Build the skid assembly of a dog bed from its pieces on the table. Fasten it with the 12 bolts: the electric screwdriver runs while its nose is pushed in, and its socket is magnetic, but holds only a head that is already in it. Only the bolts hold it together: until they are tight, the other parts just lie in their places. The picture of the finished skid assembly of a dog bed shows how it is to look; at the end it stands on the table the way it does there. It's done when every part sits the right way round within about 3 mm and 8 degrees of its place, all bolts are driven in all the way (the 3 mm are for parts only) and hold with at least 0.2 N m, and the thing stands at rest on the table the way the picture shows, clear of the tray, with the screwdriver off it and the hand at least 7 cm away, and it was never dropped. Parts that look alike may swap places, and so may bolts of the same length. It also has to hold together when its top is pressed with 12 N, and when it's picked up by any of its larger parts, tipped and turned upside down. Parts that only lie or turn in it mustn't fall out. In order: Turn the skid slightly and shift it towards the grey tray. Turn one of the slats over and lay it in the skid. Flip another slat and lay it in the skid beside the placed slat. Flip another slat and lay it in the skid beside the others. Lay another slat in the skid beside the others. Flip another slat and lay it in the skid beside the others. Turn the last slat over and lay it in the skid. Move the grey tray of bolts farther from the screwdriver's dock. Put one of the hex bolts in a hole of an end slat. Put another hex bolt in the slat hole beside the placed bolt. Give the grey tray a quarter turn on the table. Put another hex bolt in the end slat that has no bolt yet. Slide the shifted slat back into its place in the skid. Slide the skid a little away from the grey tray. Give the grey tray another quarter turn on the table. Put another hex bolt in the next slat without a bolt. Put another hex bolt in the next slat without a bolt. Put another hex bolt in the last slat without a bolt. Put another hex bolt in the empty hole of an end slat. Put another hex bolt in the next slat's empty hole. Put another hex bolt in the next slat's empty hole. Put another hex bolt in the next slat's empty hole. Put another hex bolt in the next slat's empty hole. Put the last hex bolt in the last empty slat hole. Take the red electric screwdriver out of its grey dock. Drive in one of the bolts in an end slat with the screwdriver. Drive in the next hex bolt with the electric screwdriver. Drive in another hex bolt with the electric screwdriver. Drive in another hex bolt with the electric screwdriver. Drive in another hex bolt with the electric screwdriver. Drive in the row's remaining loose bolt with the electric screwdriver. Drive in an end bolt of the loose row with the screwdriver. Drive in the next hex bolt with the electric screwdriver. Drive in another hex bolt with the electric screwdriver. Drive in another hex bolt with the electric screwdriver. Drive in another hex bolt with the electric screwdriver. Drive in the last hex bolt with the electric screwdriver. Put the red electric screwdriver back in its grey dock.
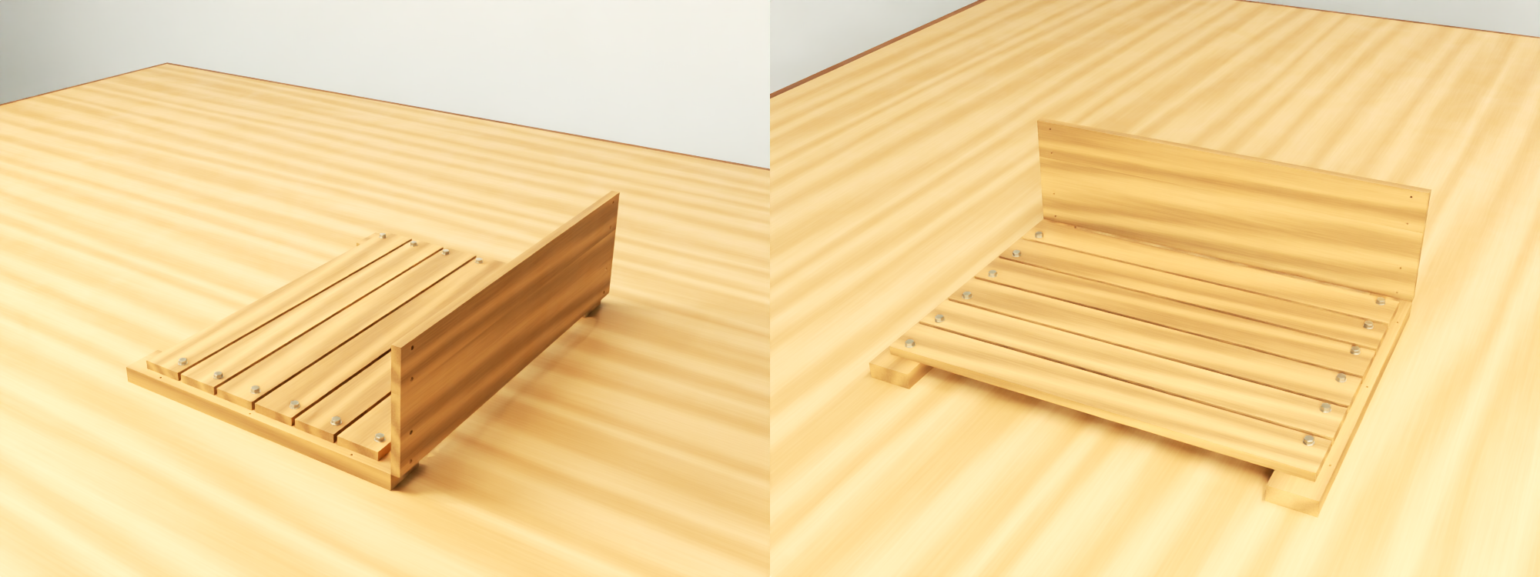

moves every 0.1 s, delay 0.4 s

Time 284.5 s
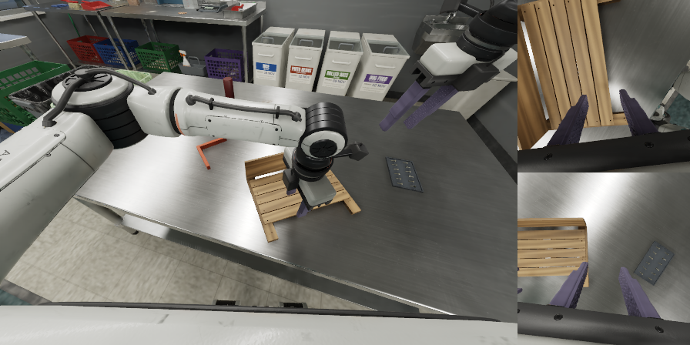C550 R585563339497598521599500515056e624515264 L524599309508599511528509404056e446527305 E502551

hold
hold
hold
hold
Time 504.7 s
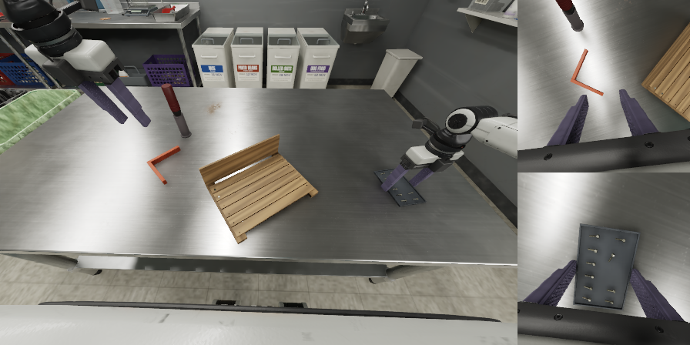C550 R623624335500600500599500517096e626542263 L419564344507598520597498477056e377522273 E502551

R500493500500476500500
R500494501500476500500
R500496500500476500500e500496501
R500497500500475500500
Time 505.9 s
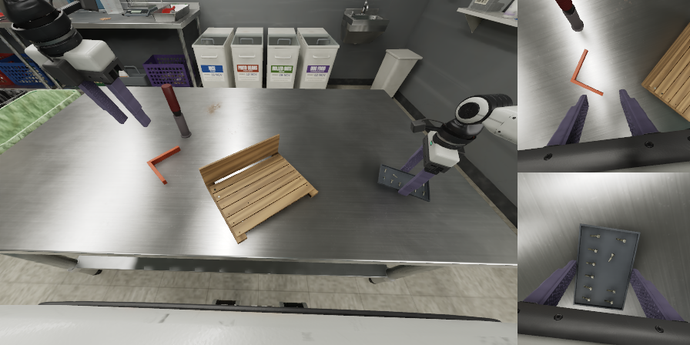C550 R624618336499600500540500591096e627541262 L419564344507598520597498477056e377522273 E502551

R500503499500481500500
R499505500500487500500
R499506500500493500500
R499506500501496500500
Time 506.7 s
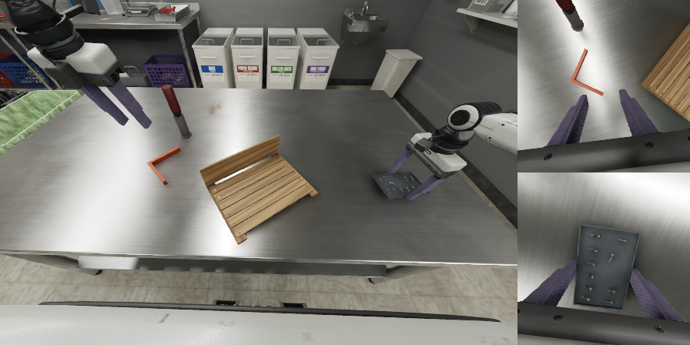C550 R624623337500600500485500599096e626543263 L419565344507598520597498477056e377523273 E502551

R500500500500500500500
R500503500500500500520
hold
hold
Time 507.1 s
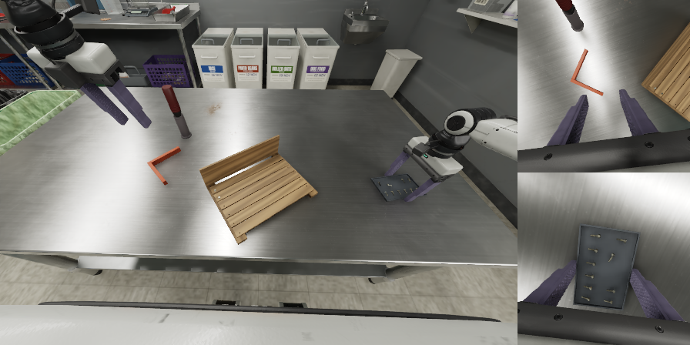C550 R624626337500600500484500599096e626544263 L419565344507598520597498477056e377523273 E502551

hold
hold
hold
R500502498
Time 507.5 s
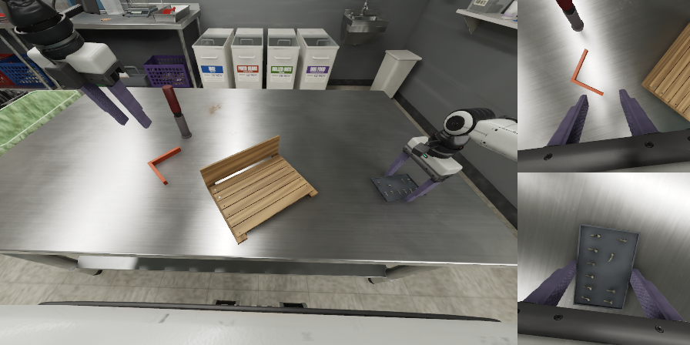C550 R624626337500600500484500599096e626544263 L420565344507598520597498477056e377523274 E502551

R500498498
R500492498
R501482500
R501475500
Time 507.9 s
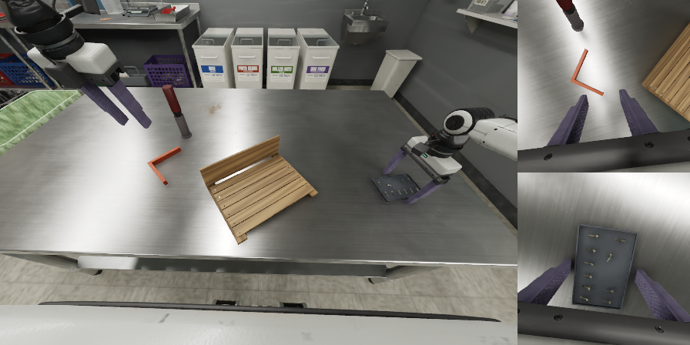C550 R624626338500600500484500599115e626544264 L420565344507598520597498477056e377523273 E502551

R500472500
R500473500
R500480500
R500487500
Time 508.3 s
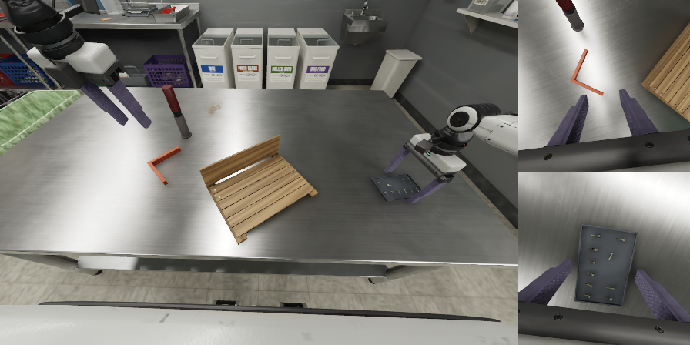C550 R624620337500600500484500599116e627542262 L419565344507598520597498477056e377523273 E502551

R500494500
R500498500
hold
hold
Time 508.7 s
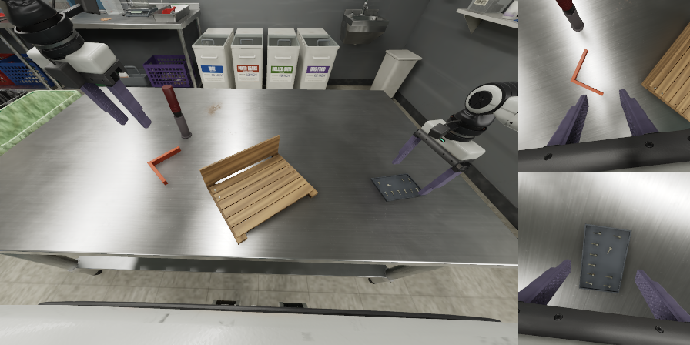C550 R624610337500600500484500599116e627539262 L420565344507598520597498477056e377523273 E502551

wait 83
R500500500500500499460
R498497501500501496460
R496494501501502492460e500493502
R493492502501505486460
R491492503502507479460
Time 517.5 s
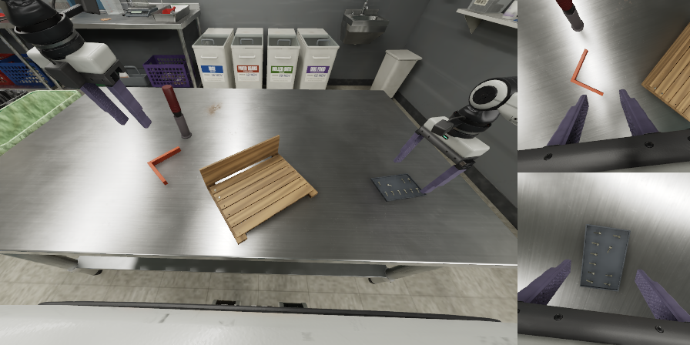C550 R624609337500600500484500599116e627539262 L420565344507598520597498477056e377523273 E502551

R486496504502508474460
R483501504501509472460
R481505505500509471463
R480508504499509470500
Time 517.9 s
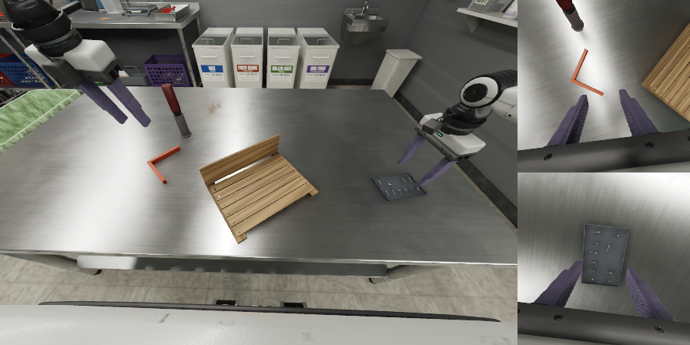C550 R622605338517599501490501599076e626535265 L420564344507598520597498477056e377522274 E502551

R479511503498510470500e446512545
R479514502497509471500e436510543
R481517502497508475500e434515534
R483519502498506479500
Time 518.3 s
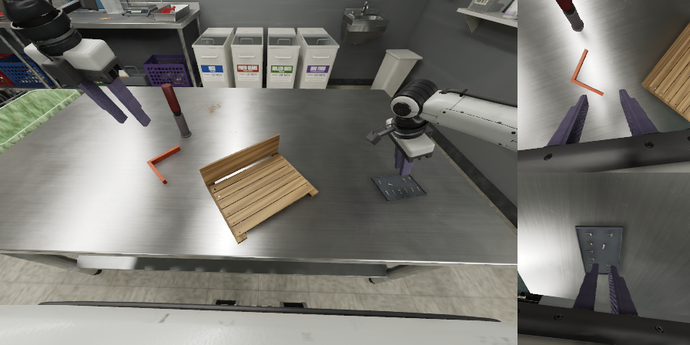C550 R614605340557582497503501600011e612539282 L420564344507598520597498477056e377522274 E502551

R488517501498504486500
R493514501499502493500
R497508500500501497500
R499503500
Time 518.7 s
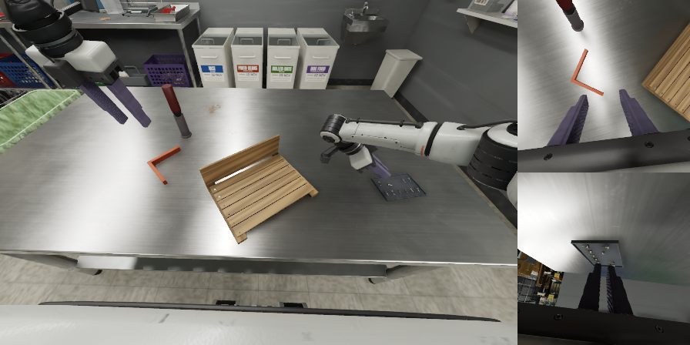C550 R605612341584552485518501598011e583548297 L420565344507598520597498477056e377523273 E502551

hold
hold
hold
hold
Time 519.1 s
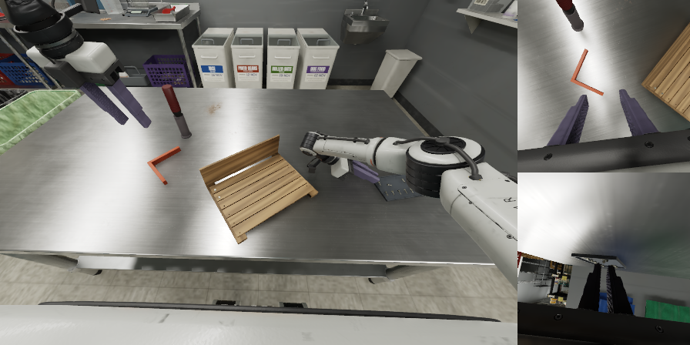C550 R602617341589542481521500598011e575553298 L419565344507598520597498477056e377523273 E502551

hold
hold
hold
hold
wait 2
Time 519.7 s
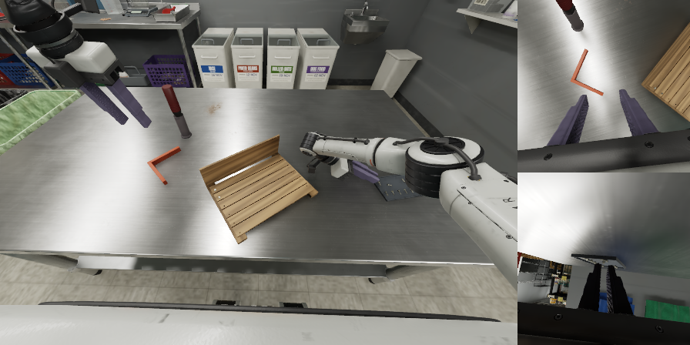C550 R602617341589542481521500598011e576553298 L420565344507598520597498477056e377523273 E502551

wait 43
R503500499
R508500498
R516501497
R523502495
R526503494
R525503494
R519504496500499500500
R510506498
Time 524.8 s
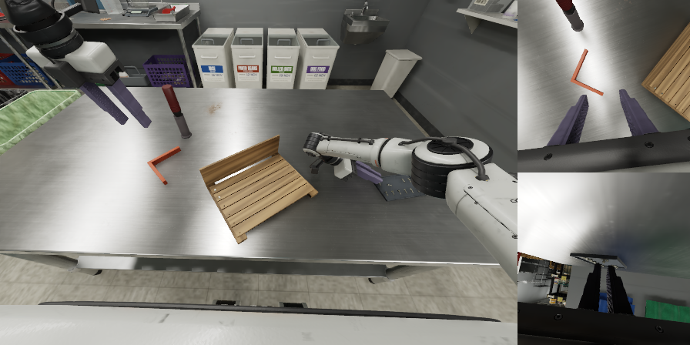C550 R608617340589542481521500598011e581552296 L420565344507598520597498477056e377523273 E502551

R503507499
R501506500
R500504500
hold
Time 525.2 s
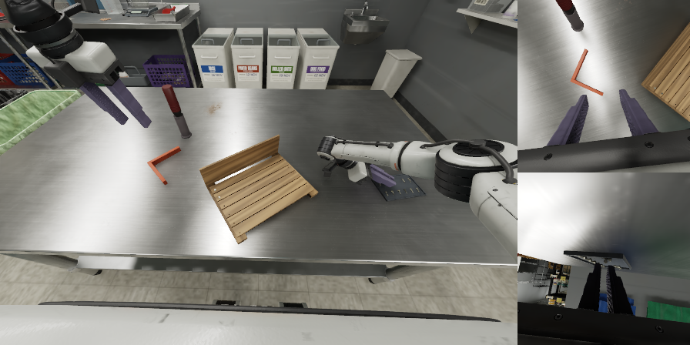C550 R617619338589542482520500598011e587552294 L420565344507598520597498477056e377523273 E502551

hold
R500502500500500500489
hold
hold
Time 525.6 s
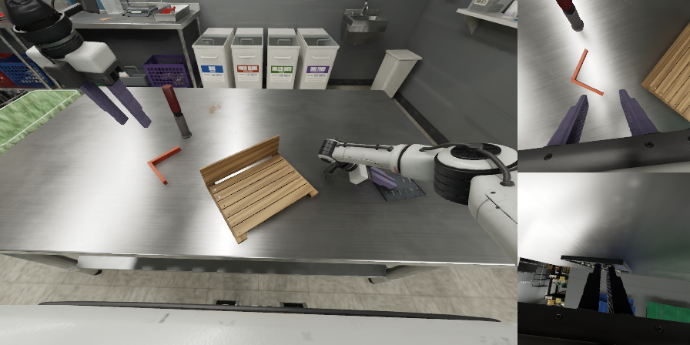C550 R618621337589542482520500598011e587553294 L420565344507598520597498477056e377523274 E502551

R499502500500500501500
hold
hold
hold
hold
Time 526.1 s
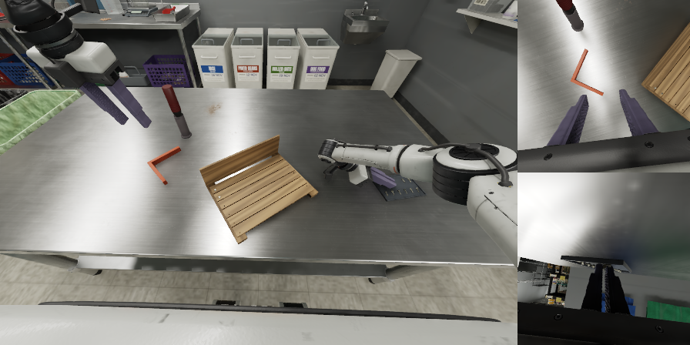C550 R618621337589542482520500598006e586553294 L420565344507598520597498477056e377523274 E502551

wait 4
R498500500
R497496499500500502500e503492502
R491489499500499504500
R483483499501498507500
R473483497502497510500
R463485496502496513500e508471501
R456488495501496515500e501467503
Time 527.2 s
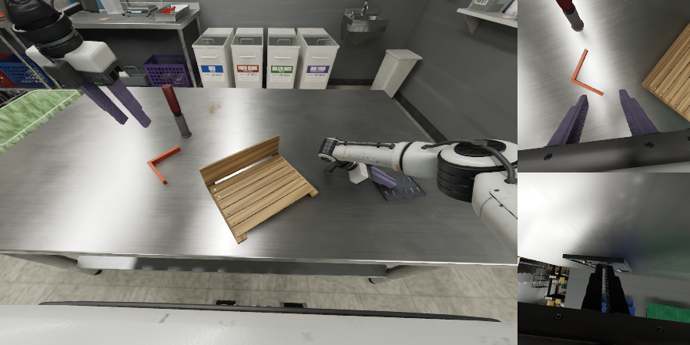C550 R616618337588544483519500598006e588549295 L419565344507598520597498477056e377522273 E502551

R452491493501496515500e498473503 Le500500500
R450495493501496515500e496478502
R449496492501496515500 Le500502500
R448495493501496515500e496489501
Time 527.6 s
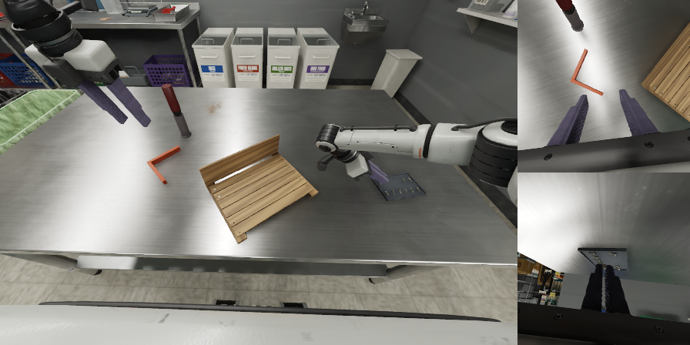C550 R600612336579561490513500599006e593538294 L420565344507598520597498477056e377523273 E502551

R449497492500496515500 Le501503501
R448495493500496515500
R448497492500496515500
R449499492500496514500
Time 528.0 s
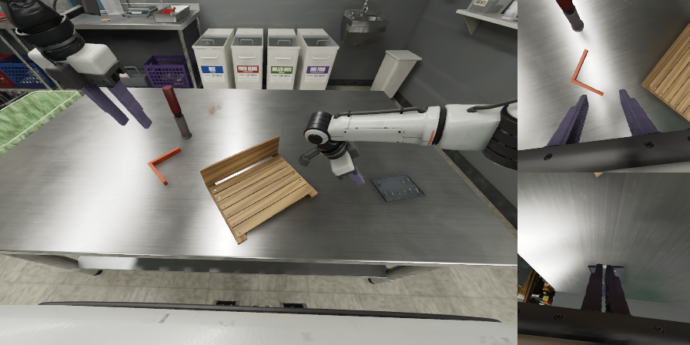C550 R578609332564577497505500600006e591530295 L419564344507598520597498477056e377522274 E502551

R448499493499496514500
R448499493499496514500
R448498493499495514500
R448498492499495514500
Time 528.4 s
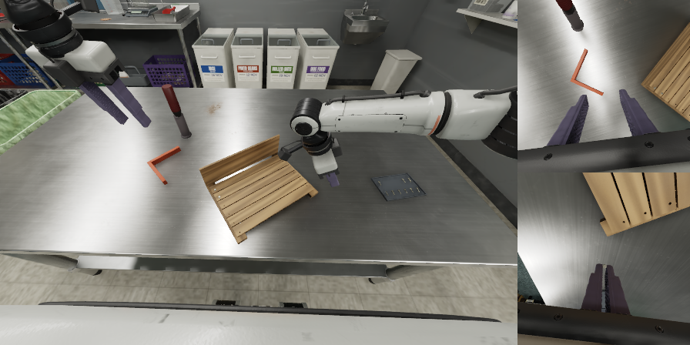C550 R555608329545589500499500600006e588529297 L420565344507598520597498477056e377523274 E502551

R448498492499496514500e488503504
R449498492499496514500
R448499491499496515500
R448501491498496515500
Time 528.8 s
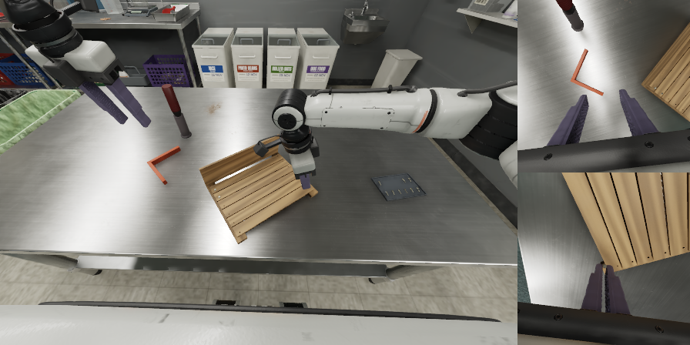C550 R531608326526597501492501600006e582532299 L419565344507598520597498477056e377523274 E502551

R449500492498495514500
R449501491498495514500
R448502491498495515500
R452505492498496514500
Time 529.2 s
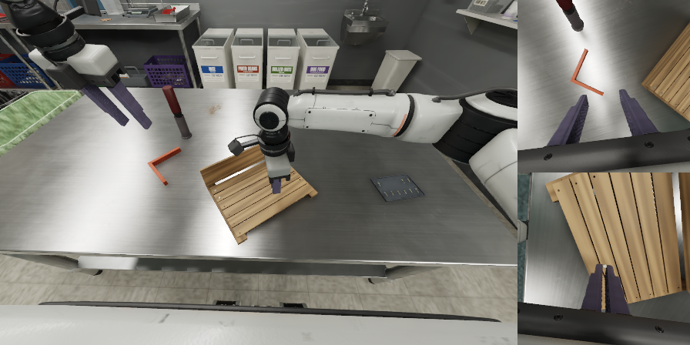C550 R508609322504600500486500599006e576536300 L419566344507598520597498477056e377523273 E502551

R458508493498497511500
R469508495498498508500
R480506497499498505500
R490503498500499503500
